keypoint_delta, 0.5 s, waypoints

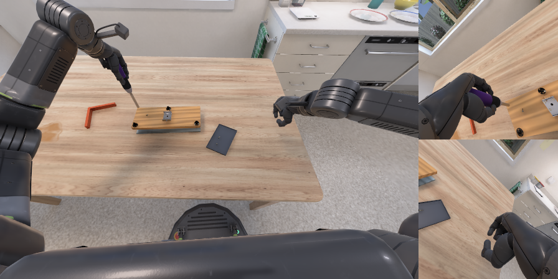R 261 416 350, 0 100 0, -6 0 100, 2, tips 18 34 107, 18 60 108, 7 43 74, -10 40 66, -21 39 60. L -326 331 484, -2 100 -8, 18 -8 -98, 22, tips 15 -28 123, 24 -64 125, 5 -66 124, -10 -43 56, -22 -42 50. Base. Head -3 53. Camera 559, 0 85 53, 100 0 0

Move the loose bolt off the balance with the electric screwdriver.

R500500500500500495500500504t500500500i499501500m500500499r500500500l500500500 L500499500497502516502500488t500479493i499510497m500510496r500500500l500500500 B500500500
